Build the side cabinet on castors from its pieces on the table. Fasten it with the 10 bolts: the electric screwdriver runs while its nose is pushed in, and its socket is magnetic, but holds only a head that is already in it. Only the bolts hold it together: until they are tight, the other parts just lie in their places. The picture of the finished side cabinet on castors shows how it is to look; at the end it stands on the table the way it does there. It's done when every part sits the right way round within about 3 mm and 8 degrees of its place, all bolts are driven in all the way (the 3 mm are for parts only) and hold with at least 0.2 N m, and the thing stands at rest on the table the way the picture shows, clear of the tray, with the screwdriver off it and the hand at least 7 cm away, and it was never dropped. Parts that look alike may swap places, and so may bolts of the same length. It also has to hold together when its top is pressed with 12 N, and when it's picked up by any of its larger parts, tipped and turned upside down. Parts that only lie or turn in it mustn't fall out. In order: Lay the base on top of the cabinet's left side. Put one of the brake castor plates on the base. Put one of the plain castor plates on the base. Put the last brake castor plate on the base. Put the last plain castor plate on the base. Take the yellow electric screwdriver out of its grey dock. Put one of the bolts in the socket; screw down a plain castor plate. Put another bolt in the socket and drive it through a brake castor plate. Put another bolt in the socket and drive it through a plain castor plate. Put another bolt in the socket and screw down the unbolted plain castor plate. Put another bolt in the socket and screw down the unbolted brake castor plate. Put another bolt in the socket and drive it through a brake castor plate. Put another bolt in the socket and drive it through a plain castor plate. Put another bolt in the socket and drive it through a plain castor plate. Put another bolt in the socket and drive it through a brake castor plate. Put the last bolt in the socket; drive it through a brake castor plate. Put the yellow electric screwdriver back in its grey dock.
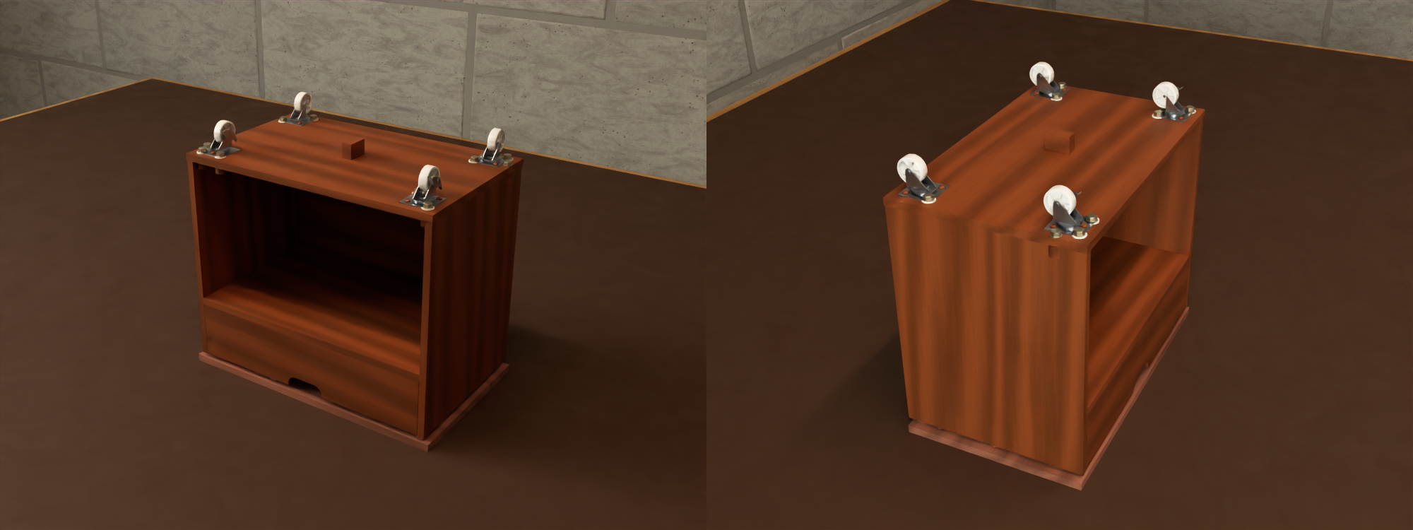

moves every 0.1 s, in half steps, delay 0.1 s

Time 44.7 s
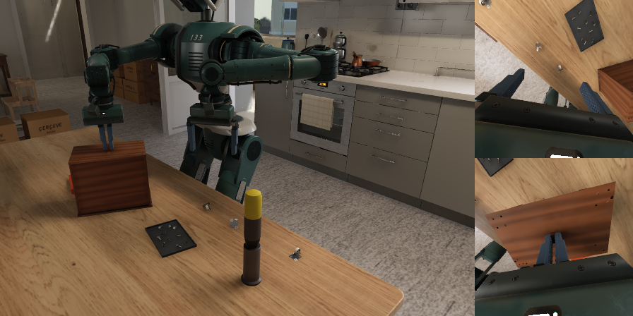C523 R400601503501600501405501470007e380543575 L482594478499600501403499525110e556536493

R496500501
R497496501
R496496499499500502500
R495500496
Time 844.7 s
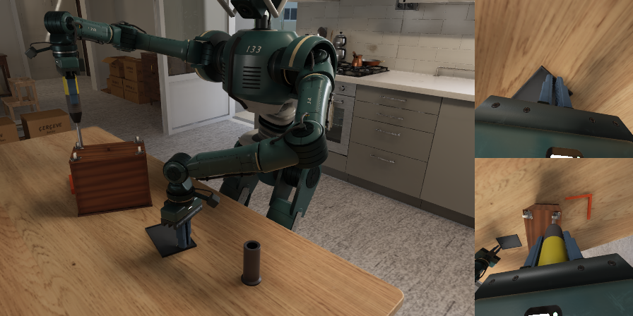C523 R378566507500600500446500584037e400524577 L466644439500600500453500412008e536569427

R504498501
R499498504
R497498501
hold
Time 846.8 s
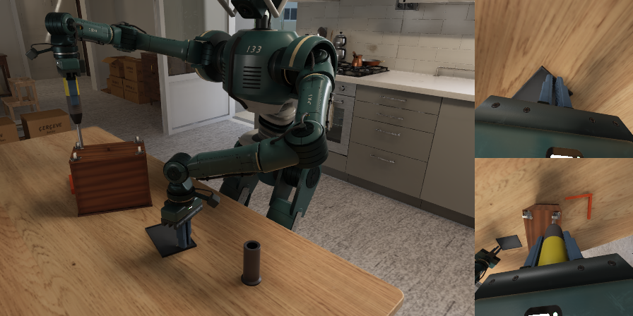C523 R378567507500600500447500585037e400525577 L466644439500600500453500412008e536569427

hold
hold
hold
R500508500499502502500
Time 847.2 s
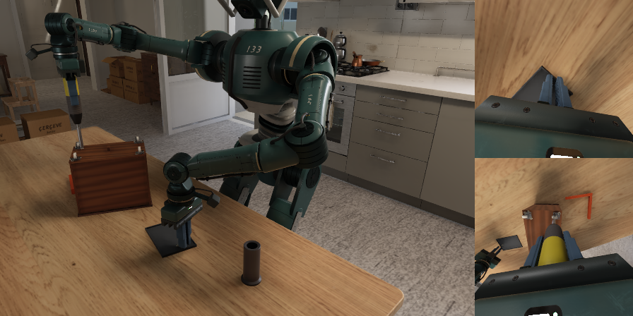C523 R378567507500600501447500585037e400525577 L466644439500600500453500412008e536569427

hold
R498508499
hold
hold
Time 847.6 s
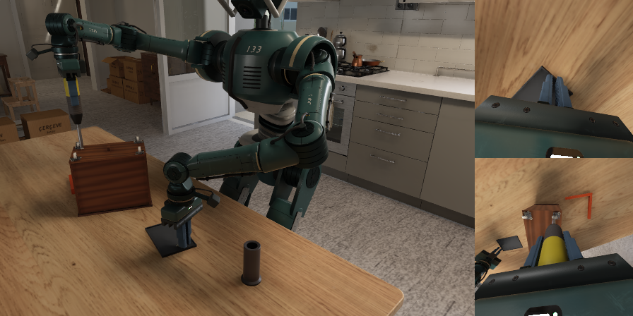C523 R378567507500600500448499585037e400525577 L466644439500600500453500412008e536569427

hold
R498508499500502500500
hold
hold
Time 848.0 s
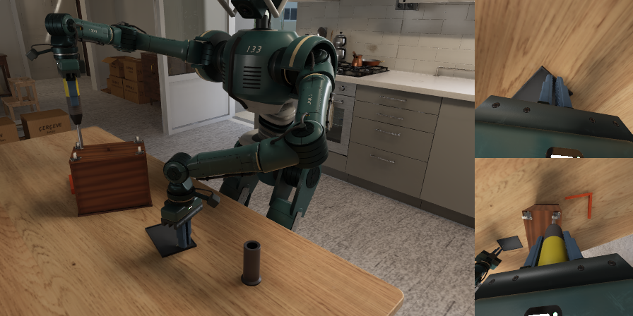C523 R378567507500600501449499586037e400525577 L466644439500600500453500412008e536569427

hold
R498508499
hold
hold
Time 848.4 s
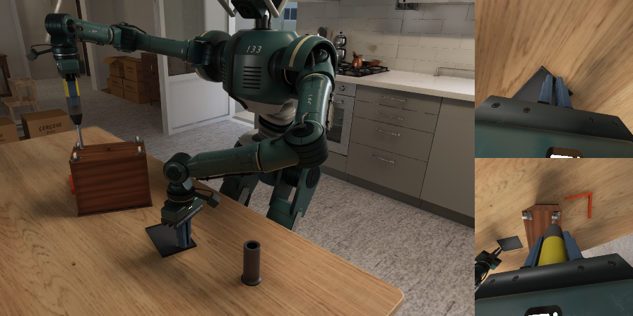C523 R378567507500600501449499586037e400525577 L466644439500600500453500412008e536569427

R500508500499502502500
hold
R497508501
hold
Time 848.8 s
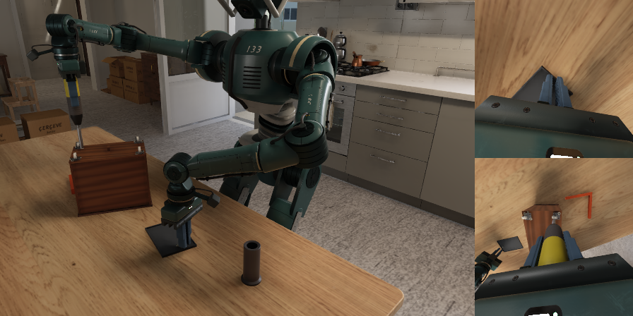C523 R378568507500600501449499586037e400525577 L466644439500600500453500412008e536569427

hold
R498508499500502500500
hold
hold
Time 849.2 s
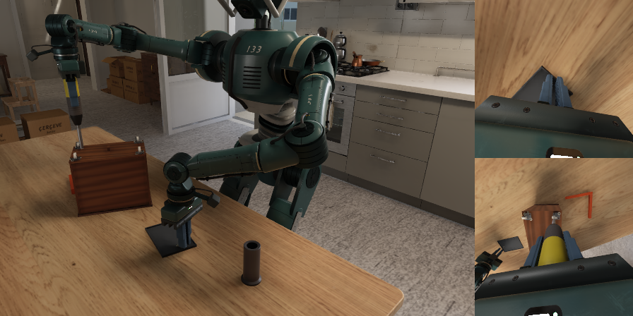C523 R378568507500600500450500587037e400525577 L466644439500600500453500412008e536569427

hold
R498498499500500500500
hold
R500502500
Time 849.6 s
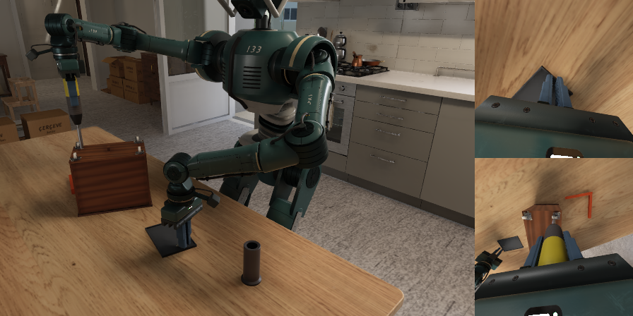C523 R378567507500600501449500586037e400525577 L466644439500600500453500412008e536569427

hold
hold
hold
hold
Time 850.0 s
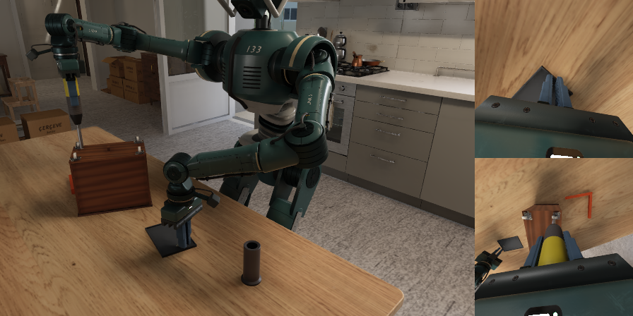C523 R378567507500600500449500586037e400525577 L466644439500600500453500412008e536569427

hold
hold
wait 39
L495500503
R500500500 L482502509
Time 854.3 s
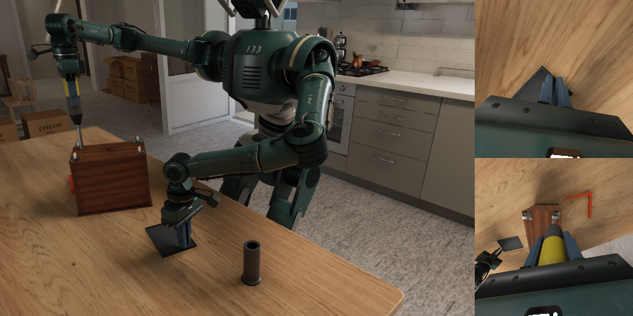C523 R378567507500600500449500586037e400525577 L466644439500600500453500412008e536569427

R500498500 L472504516
R498498499500496500500 L473504516
R498496499500492500500 L482506511
R500494500 L491510503
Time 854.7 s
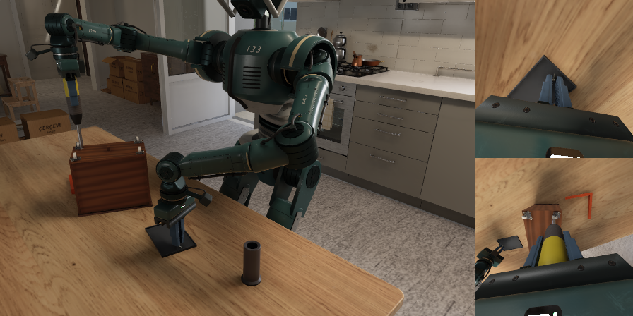C523 R378567507500600501447500585037e400525577 L460645442500600500453500412008e532570429

R500490500 L497514501
R500486500 L500512500
R500484500 L500508500
R500490500 L500506500
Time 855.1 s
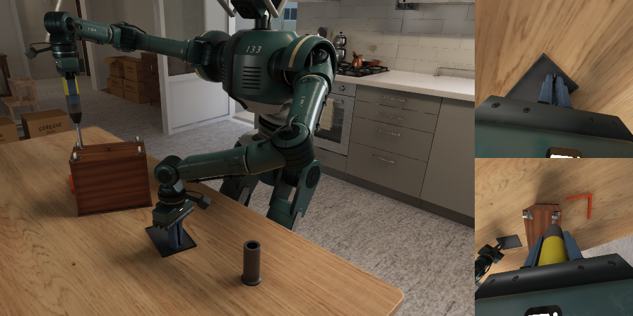C523 R378566507500600500446500584037e400525577 L460648442500600500453500412008e530571430

hold
L500504500
L500504500500500500492
hold
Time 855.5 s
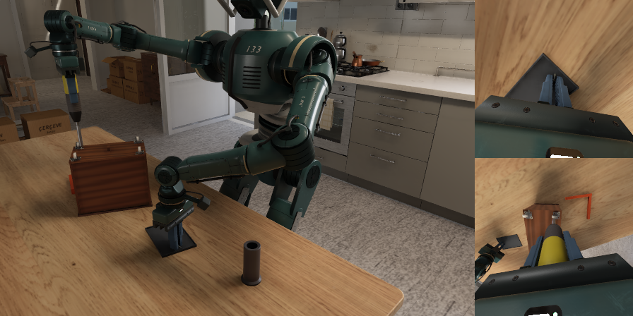C523 R378565507500600501446500584037e400524577 L460648442500600500453500412007e530572430

L502504501
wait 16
L502500501
L499490502
L496480505
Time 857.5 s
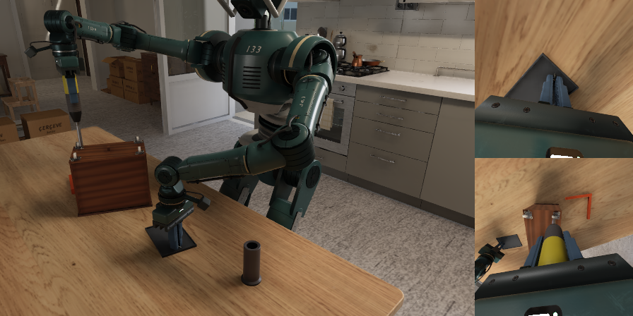C523 R378565507500600501446500584037e400524577 L460648442500600500453500412006e530572430

L487488515500502500500
L482506523
L488516517
L496514507500500500514
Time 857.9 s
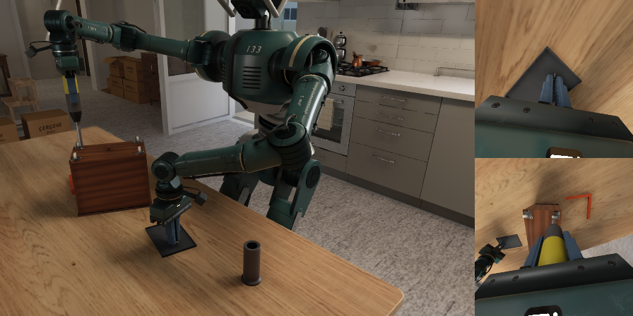C523 R378565507500600501446500584037e400524577 L457646445501600500452500412006e527572431

L498508499500500500504
L498500499
L500494500500500500495
L504486499
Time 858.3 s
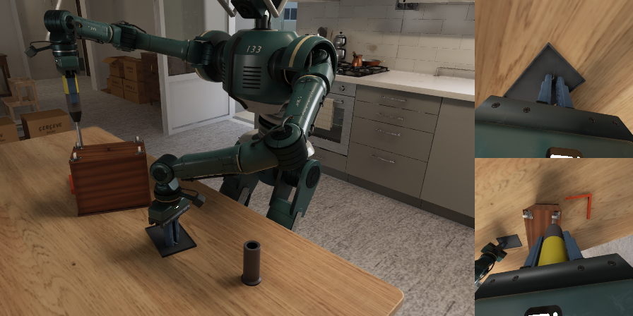C523 R378565507500600501446500584037e400524577 L456648446501600500452500412010e526572432

L515480492
L525482487499498502500
L525490487
L518498491
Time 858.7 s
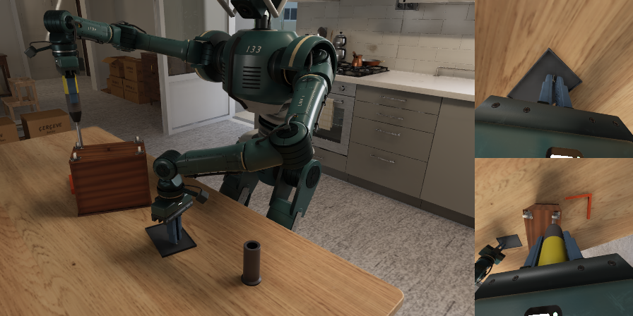C523 R378565507500600501446500584037e400524577 L459645445500600499452500412008e530571429

hold
L503500499
hold
hold
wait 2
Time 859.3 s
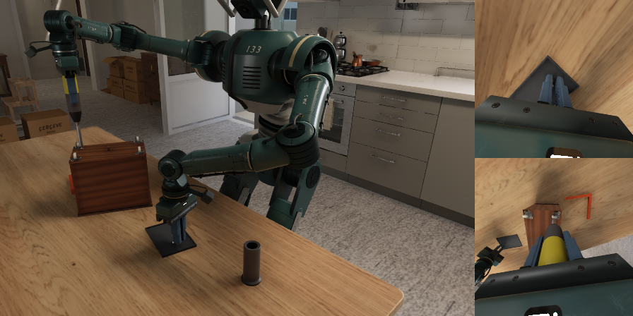C523 R378565507500600501446500584037e400524577 L462644443500600499453499412008e532570428

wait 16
L497502501500496500500
L492506504500492500500
L490510505500492500500
L492512504
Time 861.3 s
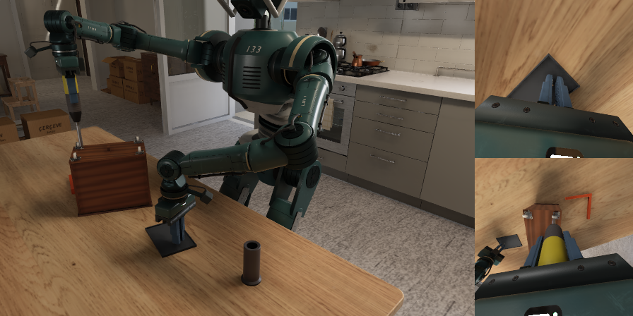C523 R378565507500600501446500584037e400524577 L461645444500600499456500410008e532571429

L497512501
L500510500
L501508503
L501506503
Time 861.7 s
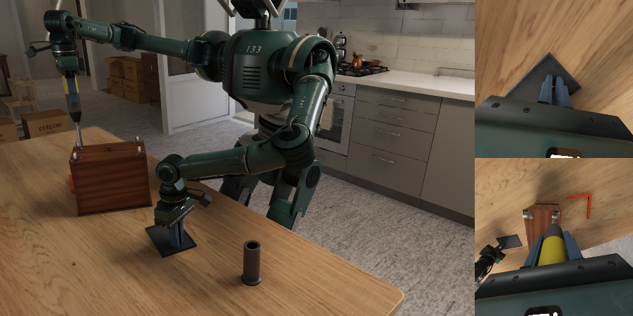C523 R378565507500600501446500584037e400524577 L460648444500600499457500410008e530572430

L502504501
L500502500500500500492
hold
L502502501
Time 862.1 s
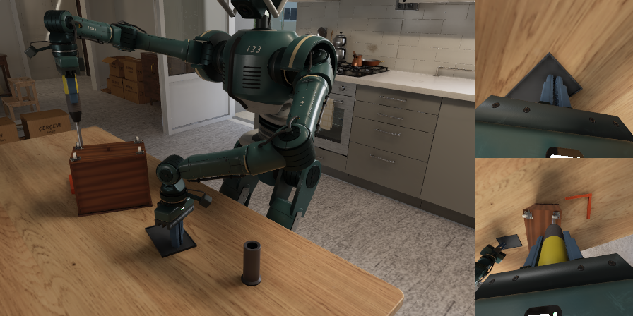C523 R378565507500600501446500584037e400524577 L460648444500600499457499410002e530572430

hold
hold
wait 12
R500494500 L502500501500500500500
R500482500 L500488500504502501500
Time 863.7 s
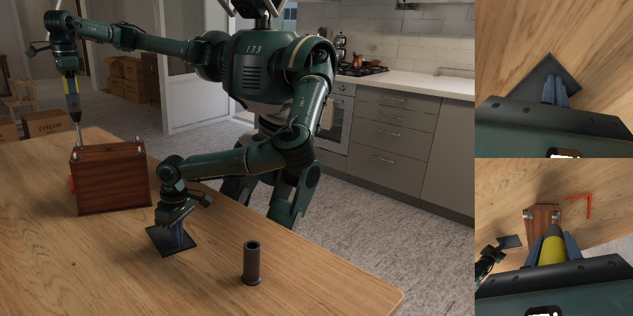C523 R378565507500600501446500584037e400524577 L460648444500600499457499410002e530572430

R503466499 L497472503507504504500
R520452490 L483448513520510515500
R543446478 L467434523535516527500
R564454460 L453426533546522534500
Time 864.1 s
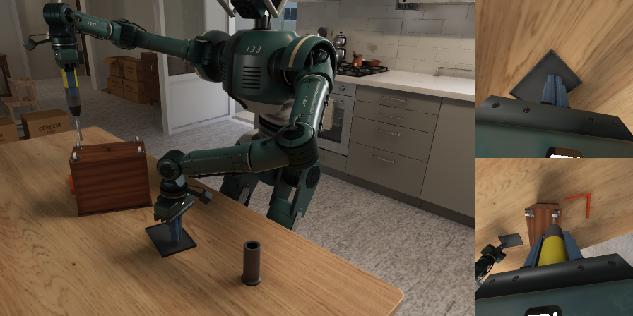C523 R379559506500600500446500584037e401522576 L458642446495600507453504412002e533570428

R577466448 L444426540548524539500
R582480445 L436428546547522543500
R583486446 L433428549546520547500
R586490444 L429426548545520549500
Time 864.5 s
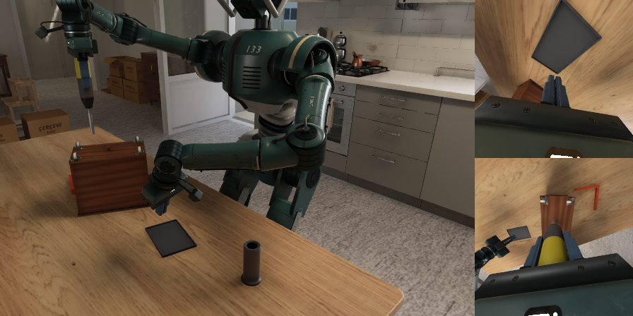C523 R395552496500600501446499584037e403517567 L446626455472586543436517425002e536572428

R587494442 L430428544544518551500
R583504448 L434432547544514552500
R574516455 L437436551542512552500
R550526470e511502474 L442448554535510547500
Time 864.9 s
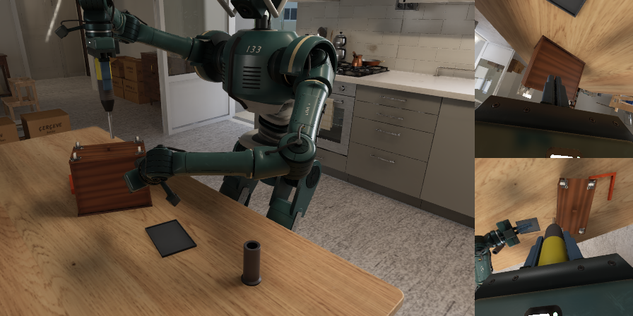C523 R413552483500600501446499584037e407515556 L431610465453551572421512440002e531580434

R523530487 L450462555528506541500
R505526497 L463478547519502525500
R500520500 L475492536509500511500
R500510500 L487498519
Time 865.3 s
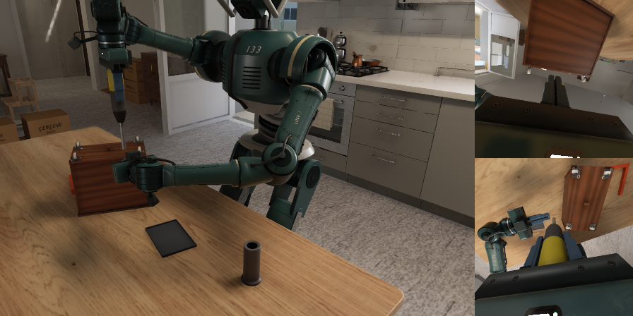C523 R420558479500600500446500584037e408517552 L420601477447519583416501446002e523588444

R500502500 L497502508
hold
hold
hold
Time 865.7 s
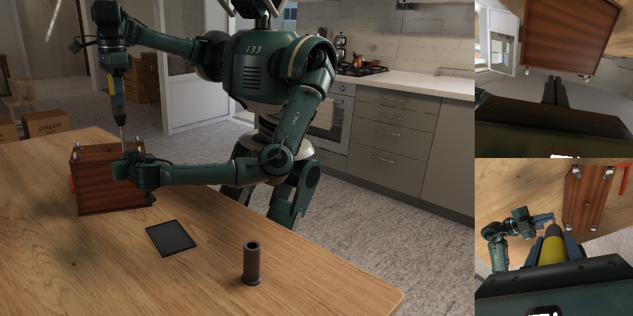C523 R420560479500600500446500584037e408518552 L418601479446517583416500446002e522589445

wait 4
R496500499
R494502494
R496506494
R499508497 L501498498
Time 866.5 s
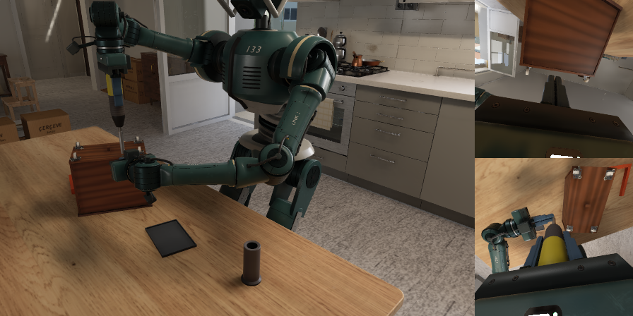C523 R419561478500600500446500584037e408518552 L418601479446517583416500446002e522589445

R498508499
R498506499
R498506499
R500508500500500500500
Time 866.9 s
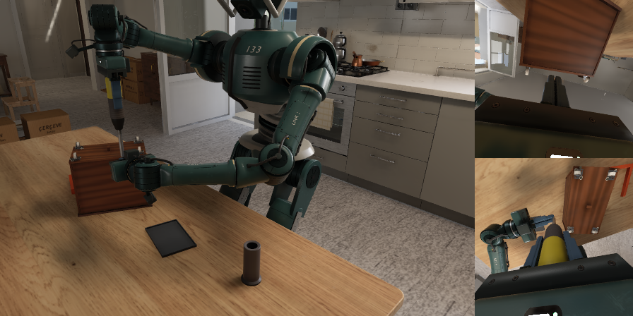C523 R419562478500600500446500584037e407519551 L418601479446518583416501446002e522589445

R499508502
R499508502 L499494502
R500508500
R501508498
